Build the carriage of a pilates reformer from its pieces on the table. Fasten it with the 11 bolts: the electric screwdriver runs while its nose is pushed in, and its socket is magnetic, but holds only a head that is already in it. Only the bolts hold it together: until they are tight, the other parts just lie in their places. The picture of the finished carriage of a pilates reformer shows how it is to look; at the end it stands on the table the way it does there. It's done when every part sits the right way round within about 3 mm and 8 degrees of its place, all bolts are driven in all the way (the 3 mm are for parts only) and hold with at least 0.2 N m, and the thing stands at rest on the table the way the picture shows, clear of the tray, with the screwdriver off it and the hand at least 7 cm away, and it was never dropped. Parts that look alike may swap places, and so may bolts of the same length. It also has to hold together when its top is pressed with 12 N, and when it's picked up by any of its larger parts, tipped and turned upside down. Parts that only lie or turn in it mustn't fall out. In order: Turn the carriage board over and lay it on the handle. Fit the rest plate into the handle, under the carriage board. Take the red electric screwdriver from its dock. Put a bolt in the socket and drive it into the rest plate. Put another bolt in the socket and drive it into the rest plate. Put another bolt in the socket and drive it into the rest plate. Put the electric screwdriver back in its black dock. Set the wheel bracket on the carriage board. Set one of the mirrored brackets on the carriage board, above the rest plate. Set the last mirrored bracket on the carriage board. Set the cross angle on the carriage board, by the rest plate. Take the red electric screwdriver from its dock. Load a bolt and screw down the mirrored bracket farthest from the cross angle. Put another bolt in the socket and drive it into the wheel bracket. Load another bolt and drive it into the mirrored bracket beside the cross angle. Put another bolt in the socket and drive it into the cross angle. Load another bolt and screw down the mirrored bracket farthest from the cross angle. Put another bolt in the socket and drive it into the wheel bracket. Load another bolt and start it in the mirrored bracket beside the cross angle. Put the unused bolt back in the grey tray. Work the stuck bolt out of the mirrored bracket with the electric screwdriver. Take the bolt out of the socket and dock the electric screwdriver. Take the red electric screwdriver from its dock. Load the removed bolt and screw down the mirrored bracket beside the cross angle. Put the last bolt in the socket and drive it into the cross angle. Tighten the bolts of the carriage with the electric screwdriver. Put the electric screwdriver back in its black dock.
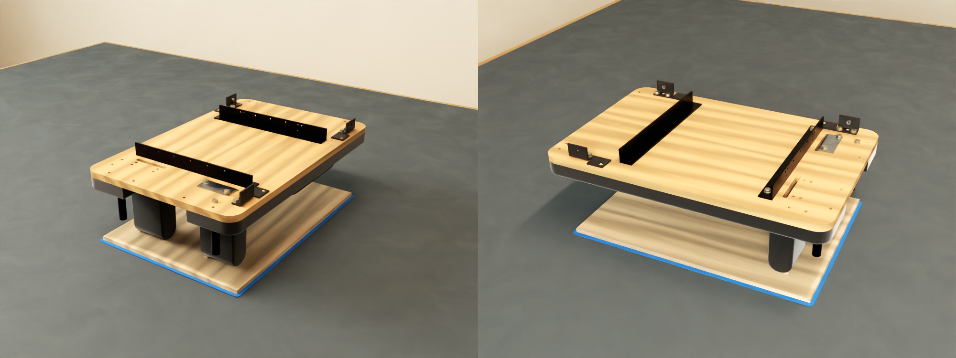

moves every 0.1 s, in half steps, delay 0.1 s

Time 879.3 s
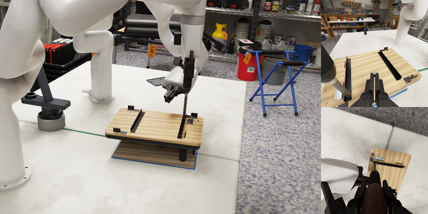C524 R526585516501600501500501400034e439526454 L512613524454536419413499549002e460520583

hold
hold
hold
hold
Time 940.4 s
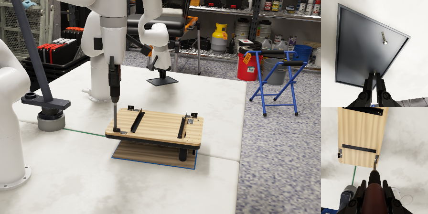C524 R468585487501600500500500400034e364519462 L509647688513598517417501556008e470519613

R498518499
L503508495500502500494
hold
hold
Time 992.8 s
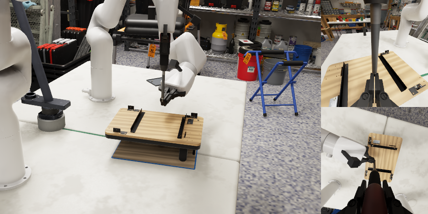C524 R505566513502600500492500400034e414514458 L508613517453536419413499550002e473520615

R498500499499548502500
R497500501499548502500
R498498499501548503500
R498498499501546503500
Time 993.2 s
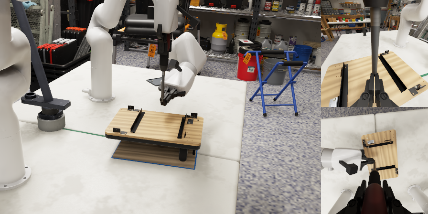C524 R505566513502600500454501411034e414514458 L508613517453535419414499550002e473520615

R499498502499546502500
R499498502499546502500
R498498499499546502500
R499498497501544503500
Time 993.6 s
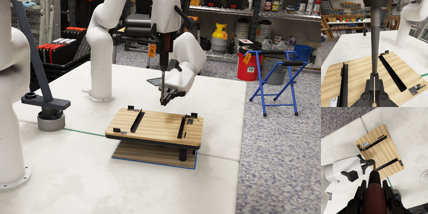C524 R505566514502600500430501428034e414514458 L508613517453535419413499550002e473520615

R498498499501544503500
R498498499499538502500
R497498501499532502500
R497498501499518502500
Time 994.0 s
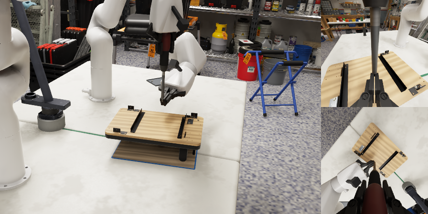C524 R505566514502600500411502455034e414514458 L508613517453535419413499550002e473520615

hold
hold
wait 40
L499498502
hold
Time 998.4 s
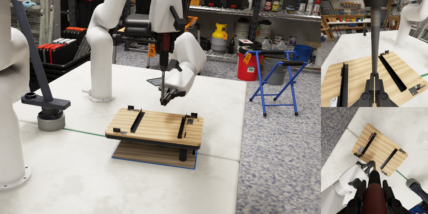C524 R505566514502600500410502457034e414514458 L508613517453535419413499550002e473520615

hold
hold
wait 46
L500502500
hold
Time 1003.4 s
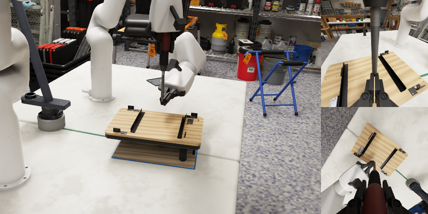C524 R505566514501600500410501457034e414514458 L508612517453535419413499550002e473520615

hold
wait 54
L500502500500500500514
L500502500500500500503
hold
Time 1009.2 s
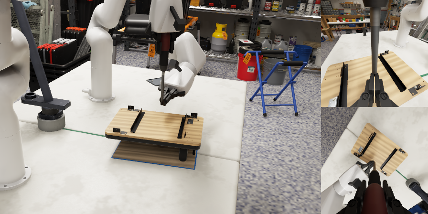C524 R504566514501600500410501457034e414514458 L508613517453535419413499550010e473520615

hold
hold
L504496505
L510492515
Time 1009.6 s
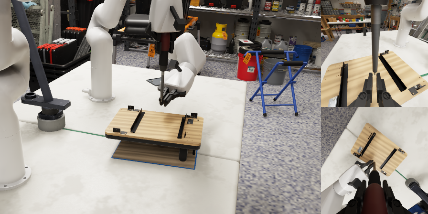C524 R504566514501600500410501457034e414514458 L508613517453535419413499550008e473520615

L518488529501500498500e487492499
L524484539
R494500503500492500500 L530484552504494498500
R483502509500482500500 L536488566509488496500
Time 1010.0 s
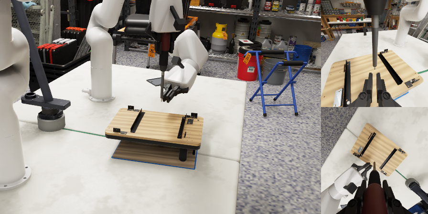C524 R504566514501600500410501457034e414514458 L512610524454536419413500550008e469518616

R468506516500466500500 L536494578516480493500
R453510522499450502500 L538502586525470489500
R441514531499436502500 L535512591531464490500
R434516536500426500500 L534518598535460490500
